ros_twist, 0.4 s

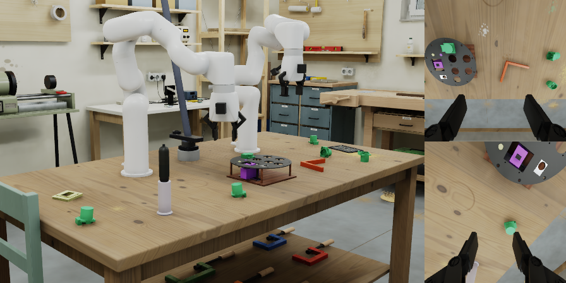R 461 -240 199, -1 6 -100, 86 50 2, 58. L 419 196 316, 0 0 -100, 0 100 0, 89. Camera 1681 -1496 498, -70 69 -18, 70 72 0

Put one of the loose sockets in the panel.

right_twist: {linear: {x: 0.107, y: -0.046, z: -0.135}, angular: {x: 0.07, y: -0.02, z: -0.93}}
right_gripper: {position: 0.058}
left_twist: {linear: {x: 0.000, y: 0.000, z: 0.000}, angular: {x: 0.00, y: 0.00, z: 0.00}}
left_gripper: {position: 0.089}
